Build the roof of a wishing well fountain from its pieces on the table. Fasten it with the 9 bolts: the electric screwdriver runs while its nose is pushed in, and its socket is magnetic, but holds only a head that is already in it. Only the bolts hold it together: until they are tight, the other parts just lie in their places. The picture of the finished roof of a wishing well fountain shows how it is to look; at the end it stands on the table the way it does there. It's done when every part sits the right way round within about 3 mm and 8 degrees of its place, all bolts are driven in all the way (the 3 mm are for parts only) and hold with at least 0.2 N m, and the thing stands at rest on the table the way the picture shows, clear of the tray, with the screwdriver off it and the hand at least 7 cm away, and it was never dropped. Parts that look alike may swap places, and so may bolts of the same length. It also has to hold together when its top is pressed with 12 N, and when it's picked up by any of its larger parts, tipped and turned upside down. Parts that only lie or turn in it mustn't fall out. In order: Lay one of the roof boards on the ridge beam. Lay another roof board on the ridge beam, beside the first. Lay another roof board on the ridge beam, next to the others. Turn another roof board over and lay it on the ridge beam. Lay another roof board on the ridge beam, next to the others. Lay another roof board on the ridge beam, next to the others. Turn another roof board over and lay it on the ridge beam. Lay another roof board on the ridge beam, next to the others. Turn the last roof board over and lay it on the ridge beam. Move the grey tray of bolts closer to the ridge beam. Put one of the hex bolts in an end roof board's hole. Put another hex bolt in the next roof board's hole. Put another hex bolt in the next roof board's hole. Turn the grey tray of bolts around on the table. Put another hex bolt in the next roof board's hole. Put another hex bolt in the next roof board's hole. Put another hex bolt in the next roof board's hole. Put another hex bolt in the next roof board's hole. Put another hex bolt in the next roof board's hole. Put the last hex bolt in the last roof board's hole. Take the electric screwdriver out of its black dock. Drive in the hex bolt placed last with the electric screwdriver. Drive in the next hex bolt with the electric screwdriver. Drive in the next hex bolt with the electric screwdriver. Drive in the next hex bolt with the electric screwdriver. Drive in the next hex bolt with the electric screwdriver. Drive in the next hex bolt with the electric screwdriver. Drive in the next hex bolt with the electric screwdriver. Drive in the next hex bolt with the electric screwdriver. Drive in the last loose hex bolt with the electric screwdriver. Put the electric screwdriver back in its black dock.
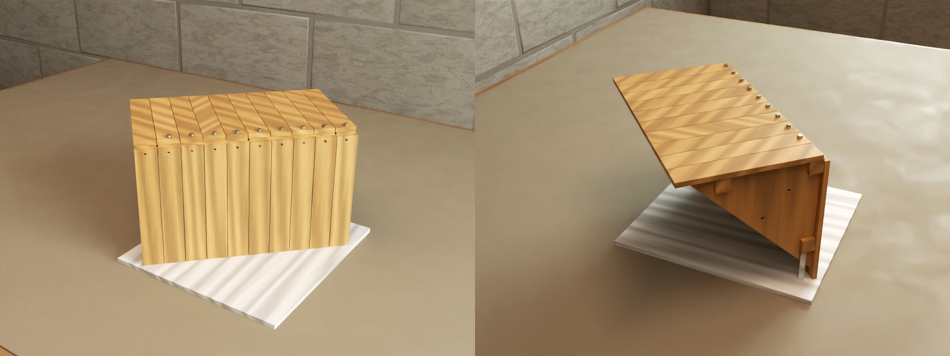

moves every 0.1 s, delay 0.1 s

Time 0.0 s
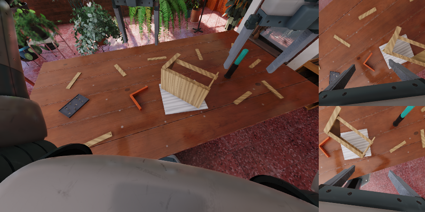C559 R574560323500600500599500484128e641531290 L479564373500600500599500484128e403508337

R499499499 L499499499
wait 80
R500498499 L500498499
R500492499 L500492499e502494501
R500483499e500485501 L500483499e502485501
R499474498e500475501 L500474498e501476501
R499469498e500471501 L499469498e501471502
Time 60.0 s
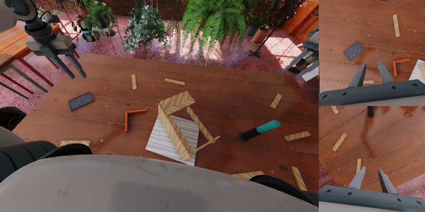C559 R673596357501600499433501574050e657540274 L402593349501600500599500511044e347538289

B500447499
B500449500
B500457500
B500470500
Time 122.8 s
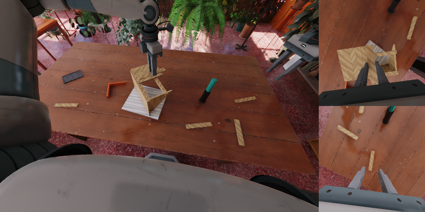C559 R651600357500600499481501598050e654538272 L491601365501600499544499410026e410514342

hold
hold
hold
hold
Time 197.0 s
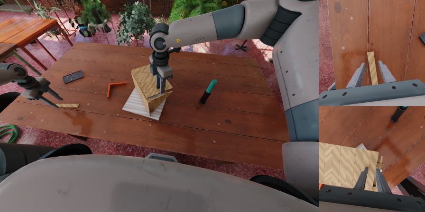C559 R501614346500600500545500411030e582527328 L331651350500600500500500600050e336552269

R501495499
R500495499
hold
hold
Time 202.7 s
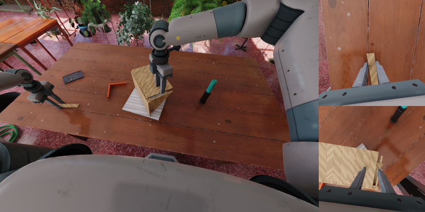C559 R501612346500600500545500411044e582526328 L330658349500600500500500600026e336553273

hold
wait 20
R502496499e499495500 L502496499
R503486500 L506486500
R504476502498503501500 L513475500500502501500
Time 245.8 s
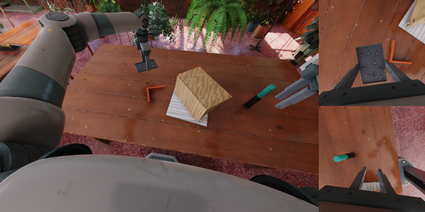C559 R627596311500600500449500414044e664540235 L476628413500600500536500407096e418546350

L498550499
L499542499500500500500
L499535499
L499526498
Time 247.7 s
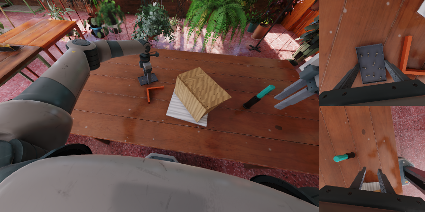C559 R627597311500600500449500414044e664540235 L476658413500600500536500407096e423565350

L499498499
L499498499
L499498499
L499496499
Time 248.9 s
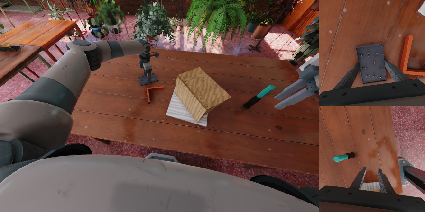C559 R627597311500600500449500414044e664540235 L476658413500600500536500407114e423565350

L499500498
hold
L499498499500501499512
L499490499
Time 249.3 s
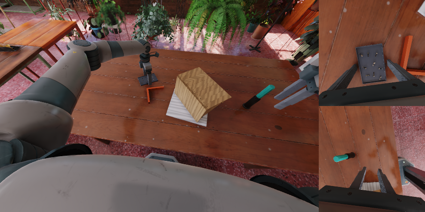C559 R627597311500600500449500414044e664540235 L476658413500600500536500407127e423565350

L499481499
L499478499
L499480499
hold
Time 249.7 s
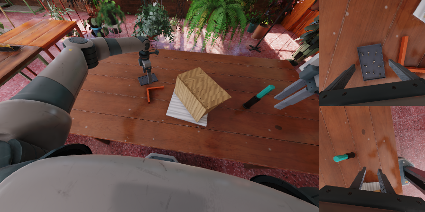C559 R627597311500600500449500414044e664540235 L476653413501600500535500407128e421563351

L499494499
hold
hold
hold
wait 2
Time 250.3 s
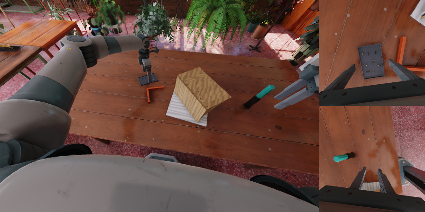C559 R627597311500600500449500414044e664540235 L476651413501600500536500407128e421561351

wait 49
L499495500501500500460
L499487502501502500460
L499483504503509500460
L500485505506520500460
L502491506509529501460e492493499
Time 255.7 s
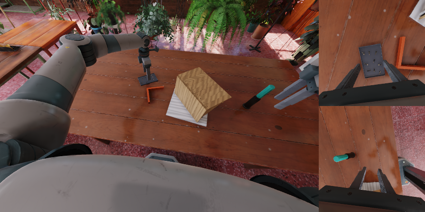C559 R627597311500600500449500414044e664540235 L476647414501600502530502405088e419559350

L502495508511535501460
L503496509512537502460
L504497508512538502473
L504498507512538503500e489497497
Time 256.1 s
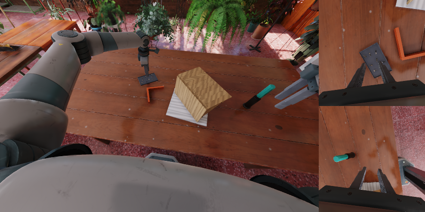C559 R627596311500600500449500414044e664540235 L477645417502599514490514402029e415556350

L503499506513538504500
L504499507513538505500
L504499506514538505500
L504500506514538506500
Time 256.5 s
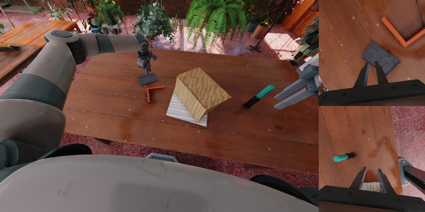C559 R627597311500600500449500414044e664540235 L479645420507596527447527420024e410557349

L504500506514537507500e488500496
L503501506515537508500
L504501505515536508500
L504501504516536509500
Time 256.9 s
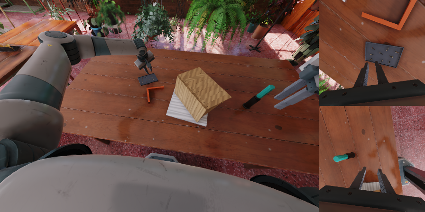C559 R627597311500600500449500414044e664540235 L481645422514591539416531456024e405556347

L504501504516536510500
L503502504517535510500e491500497
L503502504518535511500
L503503503518533511500
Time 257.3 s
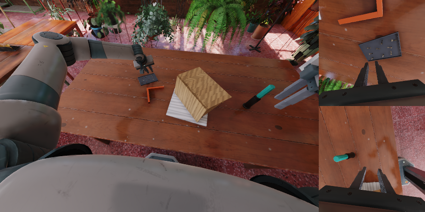C559 R627596311500600500449500414044e664540235 L482646424522585548403525501024e402556346

L503503503517531511500
L503503502516527510500
L502504502514523509500
L501506501511517506500
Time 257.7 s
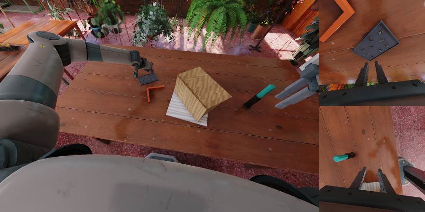C559 R627596311500600500449500414044e664540235 L483647425530578555407510536024e400556345

L500510500506511504500
L500510500
L500507500
hold
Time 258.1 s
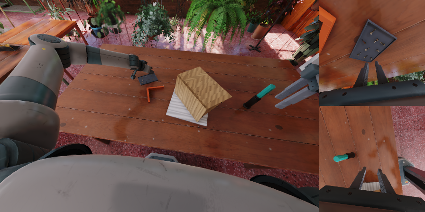C559 R627596311500600500449500414044e664540235 L484650425534575557414501551024e399558345

hold
hold
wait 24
L499499499501500500485
L499500499
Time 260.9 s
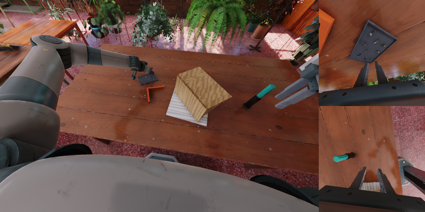C559 R627596311500600500449500414044e664540235 L484651425534575557414501551024e399559345

L499502499
L500503499
L500504500
L500504499
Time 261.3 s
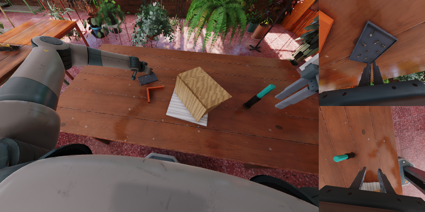C559 R627596311500600500449500414044e664540235 L484652425534574557414500551009e399560345

L499504499
L499504499
L499504499
L499503499
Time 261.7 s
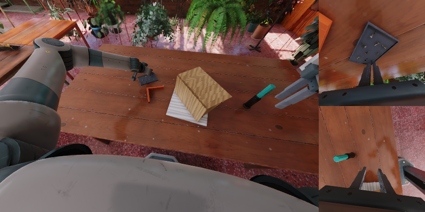C559 R627596311500600500449500414044e664540235 L484653425534574557414500551009e400561345

L499503499
hold
L499502499
hold
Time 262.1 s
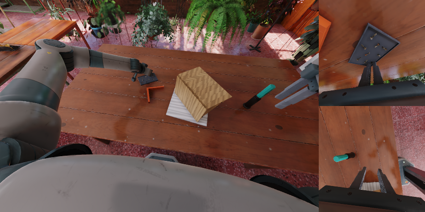C559 R627596311500600500449500414044e664540235 L484655425534574557414500551009e400562345

L500502499
hold
L499499499
hold
hold
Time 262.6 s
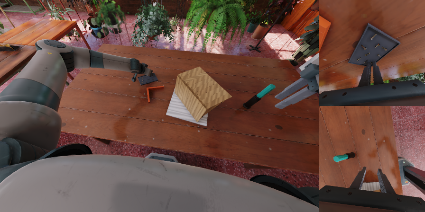C559 R627596311500600500449500414044e664540236 L484655425534574558414500551009e400562345

hold
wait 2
L500499499500500499491
hold
hold
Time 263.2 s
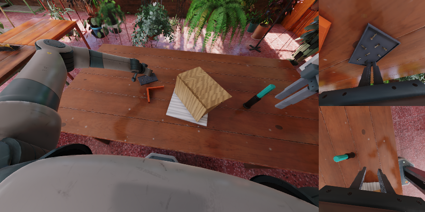C559 R627596311500600500449500414044e664540235 L484655425534574557414500551006e400562345

L499500500
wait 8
L500496498
L502486495
L506475491498496501500
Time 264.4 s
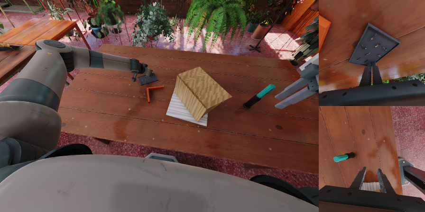C559 R627596311500600500449500414044e664540235 L484654425535574557414501551006e399561344

L511465483494488503500
L514462475489478505500
L516464470484470506500
L516469468481465505500
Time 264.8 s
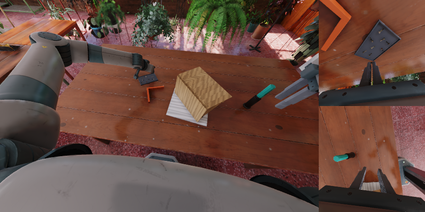C559 R627596311500600500449500414044e664540235 L488643420523579556407501536006e405552347

L516474467479463504500
L515477467478462502500
L515479467478461499500
L516480468478461497500e540491507
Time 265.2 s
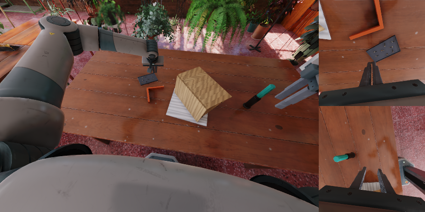C559 R627596311500600500449500414044e664540235 L492636411501590543400501499006e417546351

Re500500502 L517482468479462494500
L518482469480462492500e525498503
L519484470481462490500
L521481472483462487500
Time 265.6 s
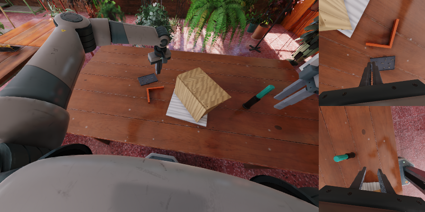C559 R627596311500600500449500414044e664540235 L499629399493599514414501449006e429544352

L522482472484462485500
L522483473486462484500e487506499
Re500499502 L523482474488463482500
L525483475490463481500e474505496
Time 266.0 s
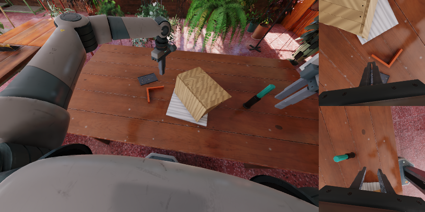C559 R627597311500600500449500414044e664540235 L507624389508600495445501416006e425547352

L526483476492462480500
L528480477494462479500
L528481477497462479500
L528481476500463478500
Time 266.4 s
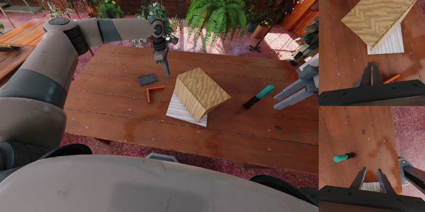C559 R627597311500600500449500414044e664540235 L516619382533594496487500401006e414549350

L530481475502465479500
L530481474503467481500e485515496
Re499502503 L530484475503472483500
L527489478503478487500
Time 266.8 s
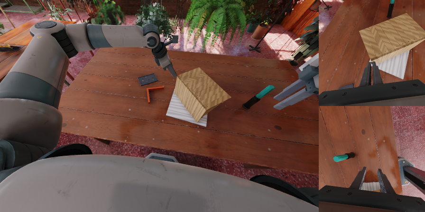C559 R627596311500600500449500414044e664541236 L526611374551584516529501404006e408551348

L523494484502486491500
L516501488
hold
hold
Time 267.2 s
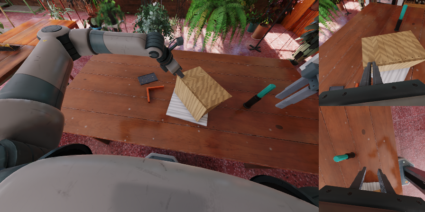C559 R627595311500600500449500414044e664539236 L533609368556579526544499410006e410553349

hold
L499499499
hold
hold
hold
L499499499
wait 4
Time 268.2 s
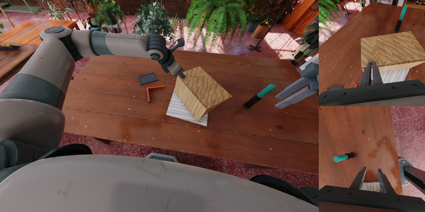C559 R627595311500600500449500414044e664539236 L534610368556578527544499410006e411553349

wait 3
L499500501501500500500
L499501502
L499502502
L499502500
L499502499
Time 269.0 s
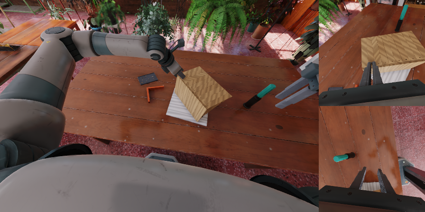C559 R627595311500600500449500414044e664539236 L534610369556578527544500410006e411554349

L499502499
L499502499
hold
L499501499
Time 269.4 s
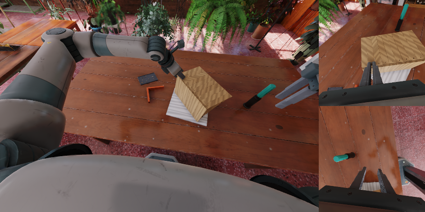C559 R627595311500600500449500414044e664539236 L534611369556578527544500410006e411555349

L499501499
hold
L499501500
L499502499
L499499499
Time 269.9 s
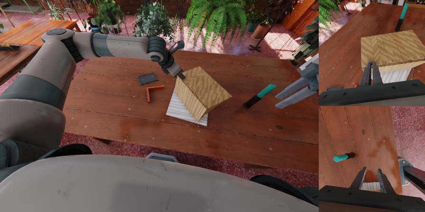C559 R627595311500600500449500414044e664539236 L534612369556578527544500410006e412555349

hold
hold
hold
hold
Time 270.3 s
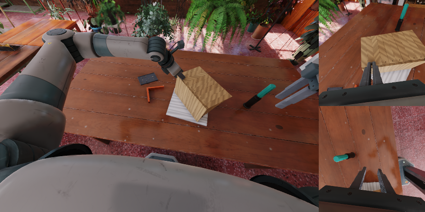C559 R627595311500600500449500414044e664539236 L534612369556578527544500410006e412555349

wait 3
L499498499
hold
L498498500
hold
hold
L499500499
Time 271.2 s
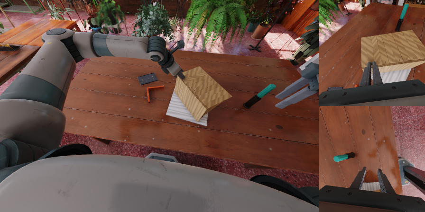C559 R627595311500600500449500414044e664539236 L534611369556578527544500410006e411555349

hold
L499501499
L499501499
L499501499
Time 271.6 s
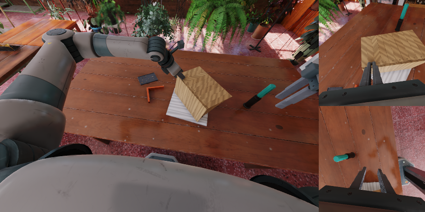C559 R627595311500600500449500414044e664539236 L534612369556578527544500410006e411555349

L499501499
L499501499
L499502499
hold
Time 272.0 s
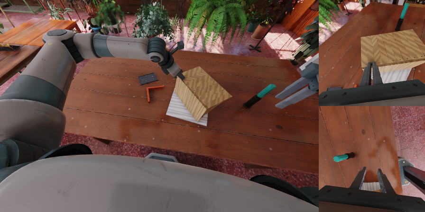C559 R627595311500600500449500414044e664539236 L534613369556578527544500410006e411556349

L499501499
hold
hold
hold
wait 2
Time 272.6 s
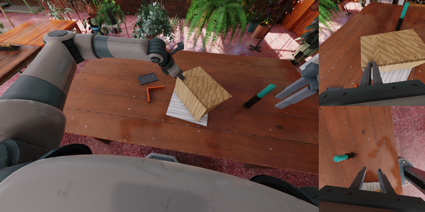C559 R627595311500600500449500414044e664539236 L534613369556578527544500410006e411556349

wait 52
L499499499500499499514
L499499499500499499506
hold
hold
L499498499
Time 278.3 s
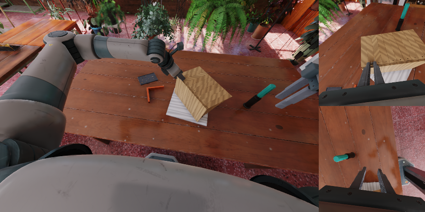C559 R627595311500600500449500414044e664539236 L534613369556578528545499411012e411557349

L498497499
L497494499
L496491498
L493490499500501501500
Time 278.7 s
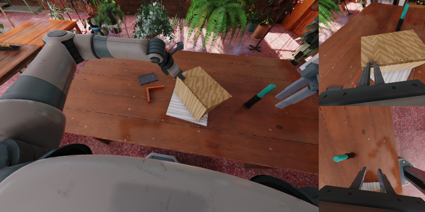C559 R627595311500600500449500414044e664539236 L534613369556578528545499411012e411556349

L487493504499504502500
L478500510498509506500
L467510518496516512500
L461516522495523517512
